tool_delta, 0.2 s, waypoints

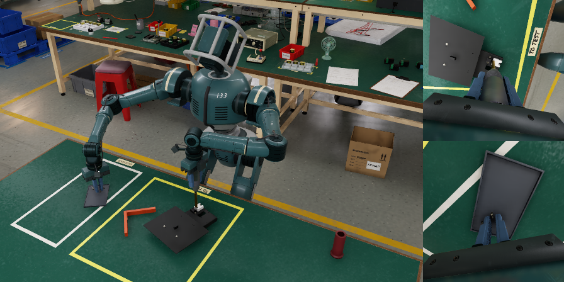R -518 1186 1491, 0 100 0, -82 -1 -57, 11. L -73 1029 1335, 0 100 1, 63 0 77, 37. Base. Camera 1202, 0 53 85, 100 1 0

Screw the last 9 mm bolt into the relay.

R500499500500500500503 L500500499500500500463 B500500500
